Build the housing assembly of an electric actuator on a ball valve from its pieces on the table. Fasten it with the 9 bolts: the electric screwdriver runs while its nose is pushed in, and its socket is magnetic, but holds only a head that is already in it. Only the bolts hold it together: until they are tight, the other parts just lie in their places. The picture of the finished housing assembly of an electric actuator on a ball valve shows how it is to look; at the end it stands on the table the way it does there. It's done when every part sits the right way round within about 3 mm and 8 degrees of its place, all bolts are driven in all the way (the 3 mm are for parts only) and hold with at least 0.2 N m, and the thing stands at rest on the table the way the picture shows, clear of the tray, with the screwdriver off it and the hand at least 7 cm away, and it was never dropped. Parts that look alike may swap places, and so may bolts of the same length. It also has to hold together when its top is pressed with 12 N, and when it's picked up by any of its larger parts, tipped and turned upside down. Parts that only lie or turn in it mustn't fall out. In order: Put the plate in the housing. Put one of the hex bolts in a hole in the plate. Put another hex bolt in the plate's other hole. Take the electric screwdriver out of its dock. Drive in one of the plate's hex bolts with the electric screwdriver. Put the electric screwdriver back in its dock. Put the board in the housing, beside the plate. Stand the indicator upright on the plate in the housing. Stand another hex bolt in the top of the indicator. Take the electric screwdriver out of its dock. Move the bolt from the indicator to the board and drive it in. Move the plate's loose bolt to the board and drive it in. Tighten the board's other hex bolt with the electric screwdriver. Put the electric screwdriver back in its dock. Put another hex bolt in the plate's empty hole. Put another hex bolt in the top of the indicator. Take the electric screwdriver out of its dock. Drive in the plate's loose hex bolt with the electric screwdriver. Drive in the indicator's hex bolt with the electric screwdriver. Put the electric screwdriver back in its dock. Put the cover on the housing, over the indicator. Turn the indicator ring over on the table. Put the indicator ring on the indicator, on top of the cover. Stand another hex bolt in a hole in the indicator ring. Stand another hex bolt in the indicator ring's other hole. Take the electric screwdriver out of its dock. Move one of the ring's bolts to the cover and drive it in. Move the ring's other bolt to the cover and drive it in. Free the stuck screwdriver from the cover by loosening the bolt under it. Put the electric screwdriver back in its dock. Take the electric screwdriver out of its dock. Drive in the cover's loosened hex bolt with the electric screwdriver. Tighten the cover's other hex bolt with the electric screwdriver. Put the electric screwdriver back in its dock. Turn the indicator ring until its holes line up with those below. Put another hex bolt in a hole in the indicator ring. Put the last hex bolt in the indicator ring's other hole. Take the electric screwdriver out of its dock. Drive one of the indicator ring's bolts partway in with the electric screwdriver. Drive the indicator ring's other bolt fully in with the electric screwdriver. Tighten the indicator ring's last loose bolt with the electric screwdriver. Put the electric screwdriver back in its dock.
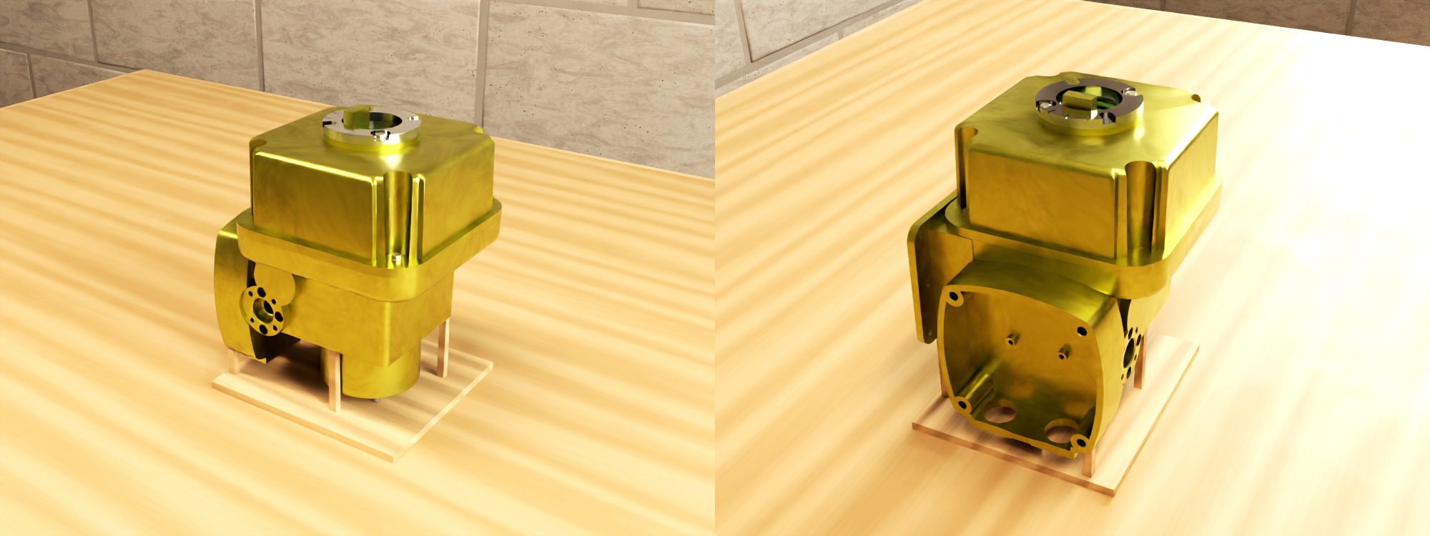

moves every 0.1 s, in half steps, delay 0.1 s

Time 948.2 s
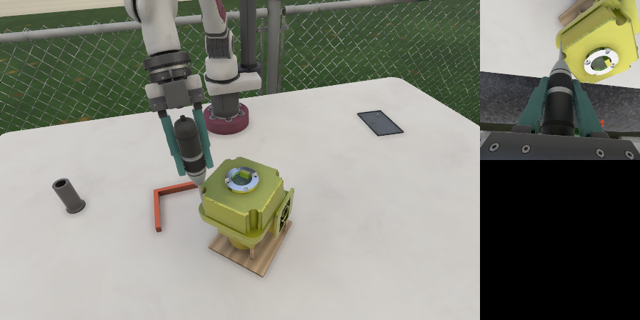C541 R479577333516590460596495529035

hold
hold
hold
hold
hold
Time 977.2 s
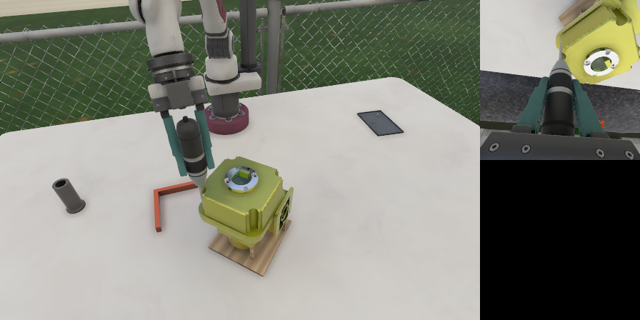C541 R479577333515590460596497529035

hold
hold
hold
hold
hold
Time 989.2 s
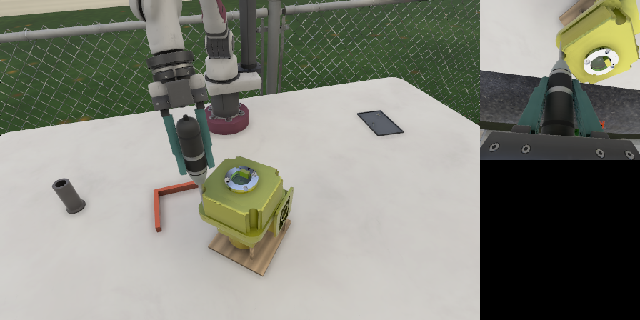C541 R479577333515591460596497529035

hold
hold
hold
hold
hold
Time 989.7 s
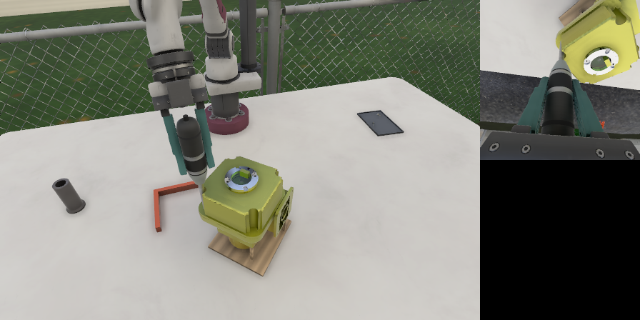C541 R479577333515590460596498529035

hold
hold
hold
hold
hold
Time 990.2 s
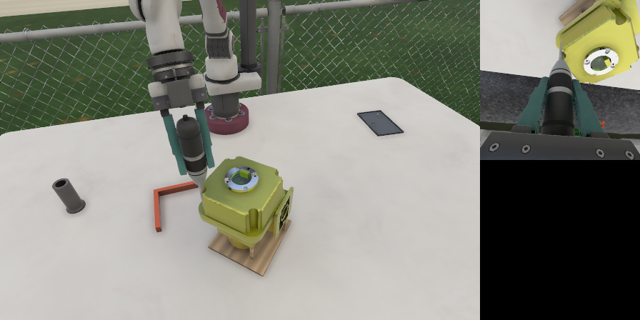C541 R479577333515591460596497529035

hold
hold
hold
hold
hold
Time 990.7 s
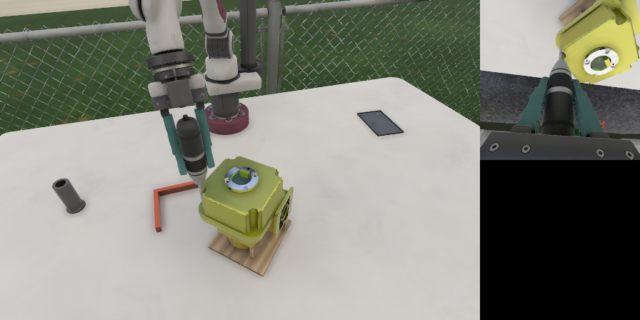C541 R479577333515591460596497529035

hold
hold
hold
hold
hold
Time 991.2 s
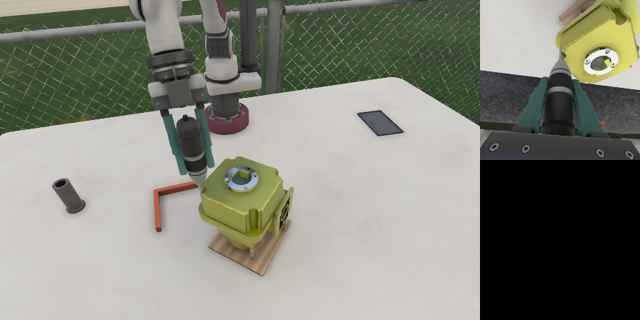C541 R479577333515591460596497529035

hold
hold
hold
hold
hold
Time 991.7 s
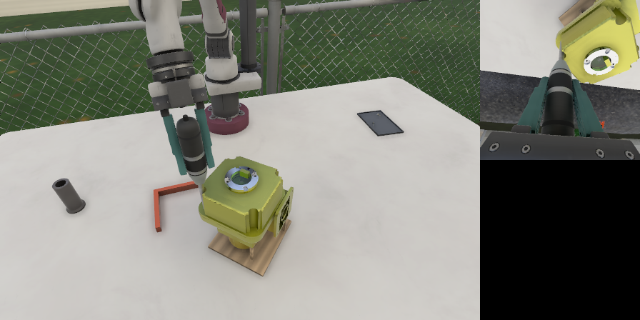C541 R479577333515591460596497529035

hold
hold
hold
hold
hold
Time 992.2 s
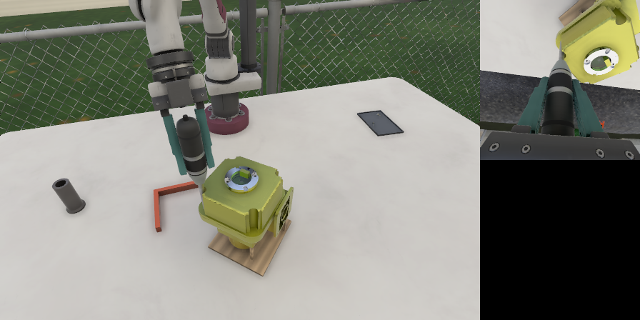C541 R479577333515591460596497529035

hold
hold
hold
hold
hold
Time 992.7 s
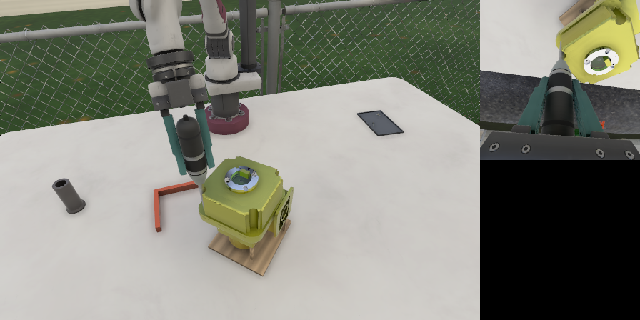C541 R479577333515591460596497529035

hold
hold
hold
hold
hold
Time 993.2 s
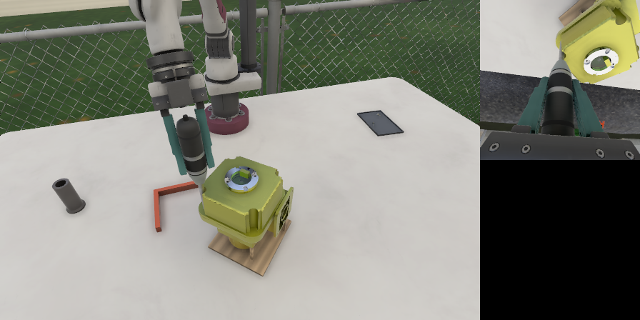C541 R479577333515591460596497529035

hold
hold
R500500500
hold
hold
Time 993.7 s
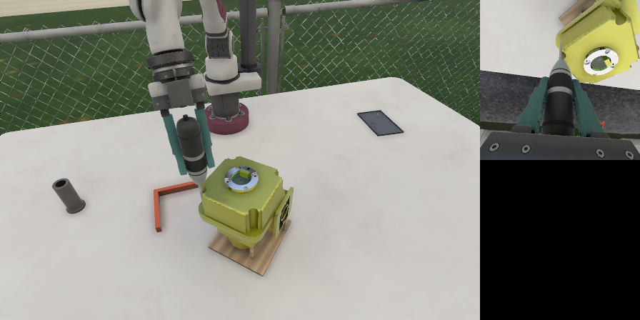C541 R479577333515590460596497529035

R500502500500500500500
R500504500
hold
R502504499
R502506499
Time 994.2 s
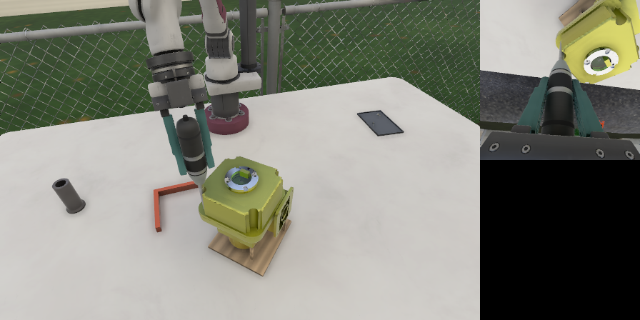C541 R479577333515590460596497529035

hold
R500506500
hold
R500508500
hold
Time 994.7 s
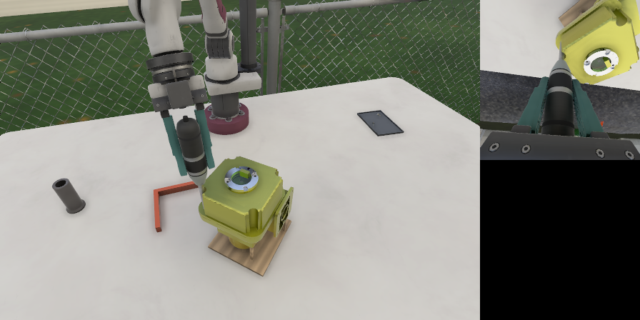C541 R479577333515590460595497530035

hold
hold
hold
hold
hold
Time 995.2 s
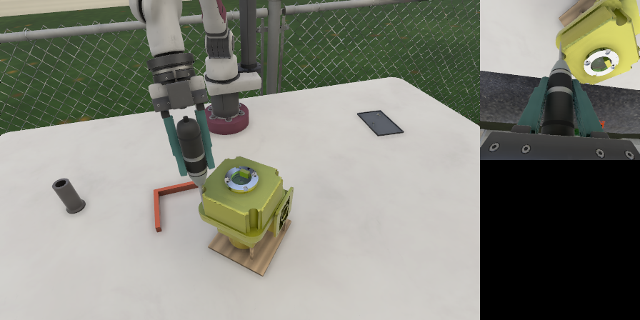C541 R479577333515590460596497529035

hold
hold
hold
hold
R502508499
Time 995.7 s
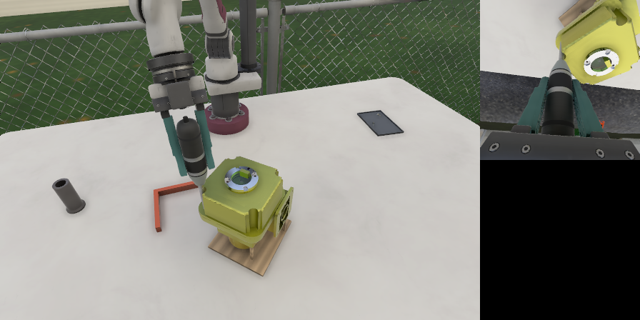C541 R479577333515590460596497529035

hold
R502508499
hold
R499510498
hold
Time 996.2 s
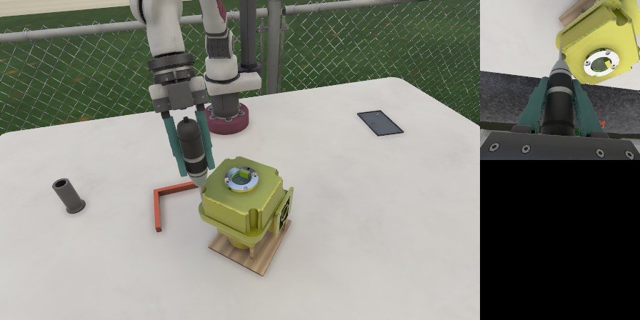C541 R479578333515590460596497529035

hold
R502510499
hold
hold
hold
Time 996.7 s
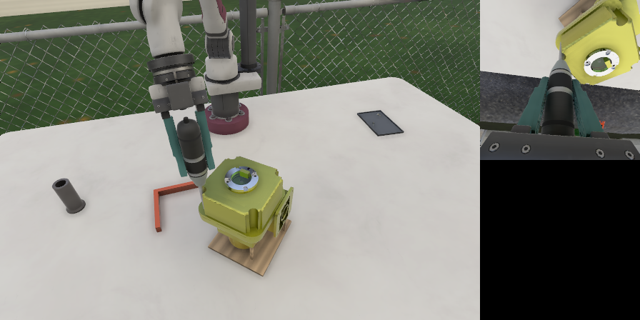C541 R479578333515590460596497529035

hold
hold
hold
hold
hold
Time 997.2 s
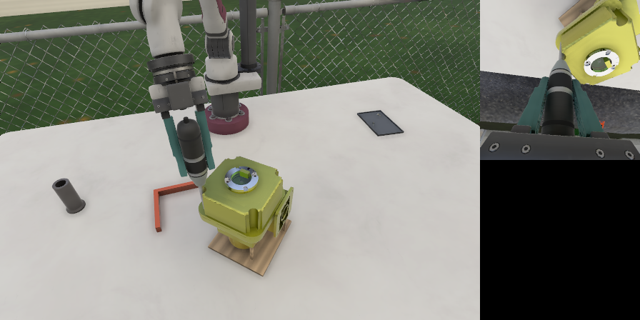C541 R479578333515590460596497529035

R500510500499500503500
R500510500498500505500
R502510499498500508500
R503510501497500511500
R502510499497500511500
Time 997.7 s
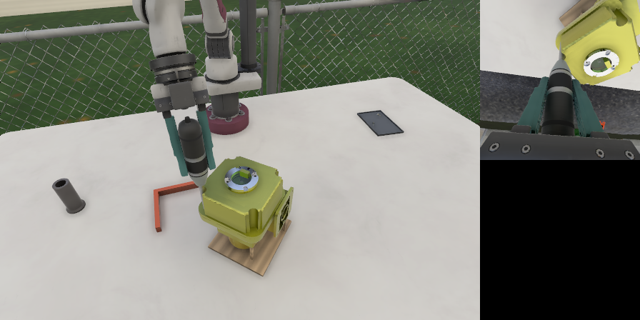C541 R480578333513590459596499529035

hold
hold
hold
hold
hold
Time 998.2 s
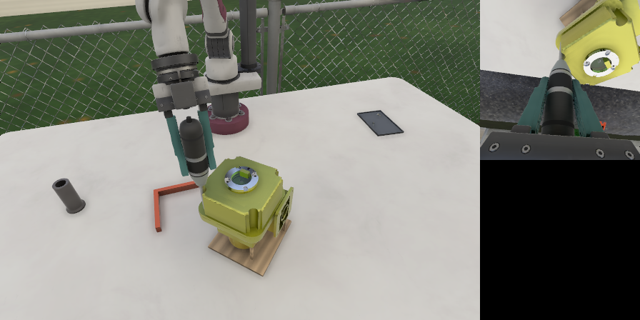C541 R480578333513590459596499529035

hold
R500510500499500510500
R502510499498500513500
R502512499497498515500
R502512499498498517500
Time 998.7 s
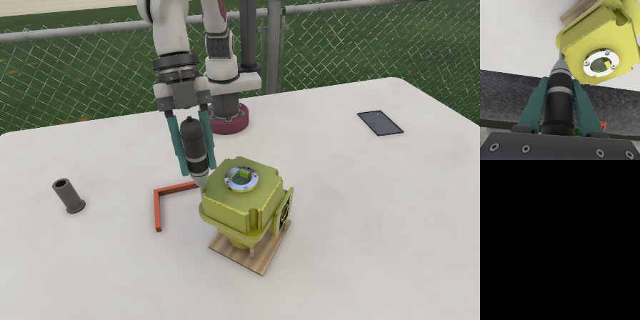C541 R480578333512590459596500529035

R500512500496500518500
hold
hold
hold
hold
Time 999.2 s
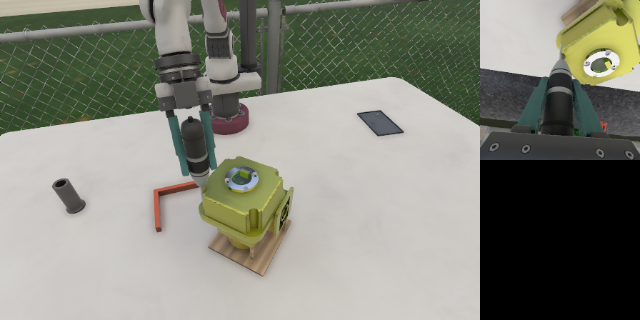C541 R480578333511590458596501529036

hold
hold
R501512502
R501512502498498517500
R501512502499498519500
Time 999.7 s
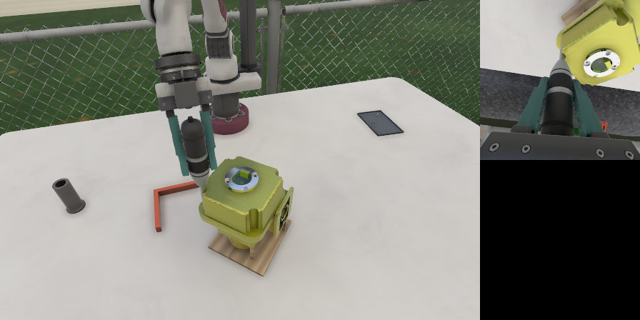C541 R480578333511590458596502529036

hold
R501512502497500520500
hold
hold
hold
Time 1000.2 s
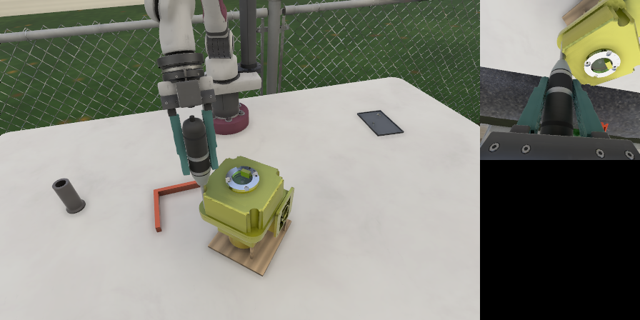C541 R481577333509590458596503529036

hold
hold
hold
hold
hold
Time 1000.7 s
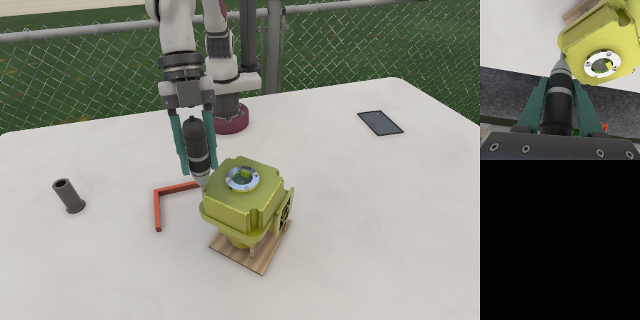C541 R481577333509590457596504529036

R499514503499498519500
R501514502
hold
R501514502499500519500
hold
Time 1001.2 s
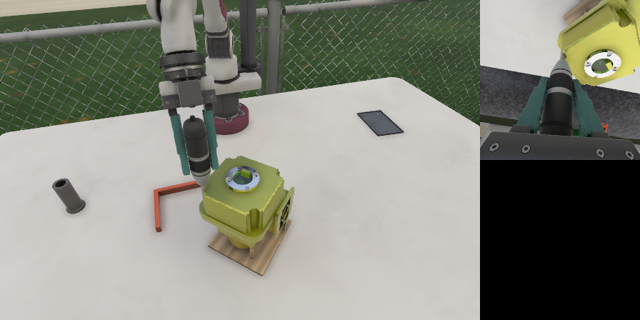C541 R481577333508590457596505529037

hold
hold
hold
hold
hold
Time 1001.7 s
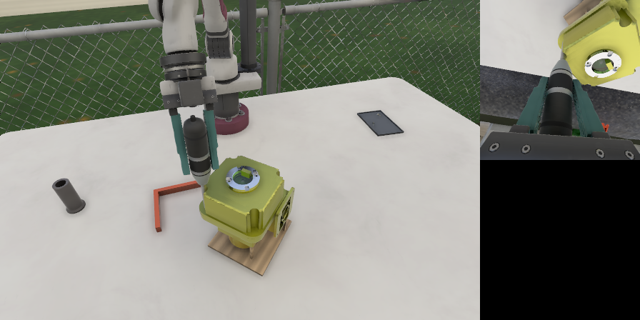C541 R481577333508590457596505528037

R499514503501498515500
R499514503501498511500
R496514502502500508500
R498512501503500505500
R500510500503498505500
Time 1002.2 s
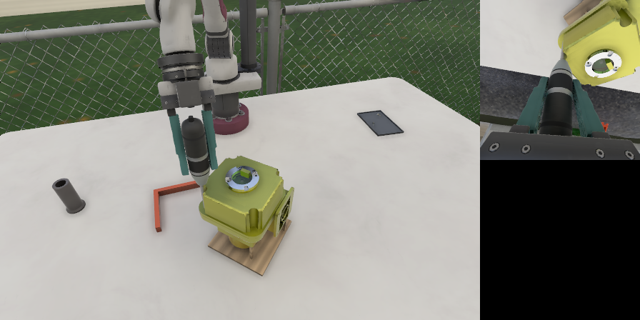C541 R480578333509590457596504529037

R500510500504498503500
R500510500504500503500
hold
hold
hold
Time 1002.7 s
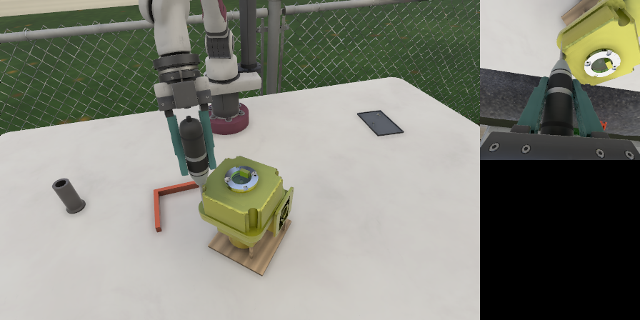C541 R480578333512590458596501529036

hold
hold
R501508497
R501506497501498506500
R501506497502498504500
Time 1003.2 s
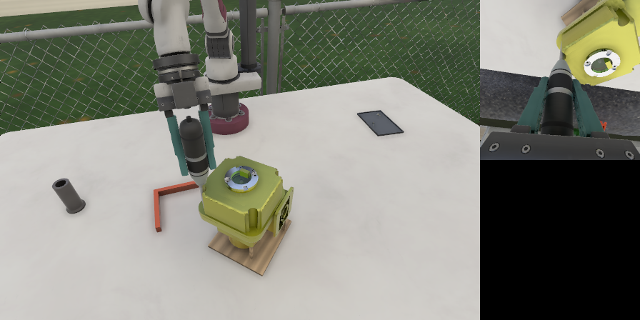C541 R480578333512590458596501529036

R501506497503500501500
R501504497502500499500
R501504497502500499500
R501504497
hold
